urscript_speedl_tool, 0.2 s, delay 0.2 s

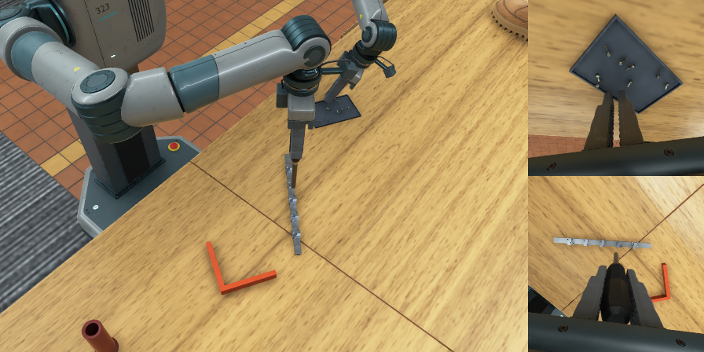R 71 756 663, 0 100 -1, -3 -1 -100, 29. L 200 986 1061, -37 92 12, -34 -1 -94, 8. Base. Camera 1020, 0 79 61, 100 0 0

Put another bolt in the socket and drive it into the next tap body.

speedl(in_tool([0.000, 0.000, 0.000, 0.00, 0.00, 0.00]), a=5) # right
rq_move(216) # right
speedl(in_tool([0.005, 0.030, 0.010, 0.17, 0.61, 0.64]), a=5) # left
rq_move(237) # left
set_base([0.000, 0.000, 0.00])
